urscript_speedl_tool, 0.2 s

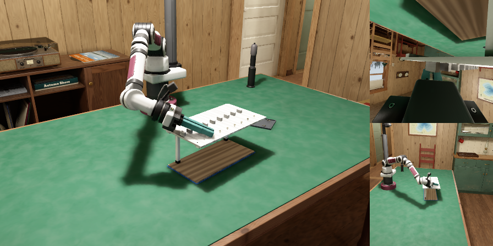R 73 422 870, 92 39 -8, 9 0 100, 6. Camera 570, 0 41 91, 100 0 0

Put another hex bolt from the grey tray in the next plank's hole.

speedl(in_tool([-0.001, 0.000, 0.000, 0.00, 0.04, 0.00]), a=5)
rq_move(191)
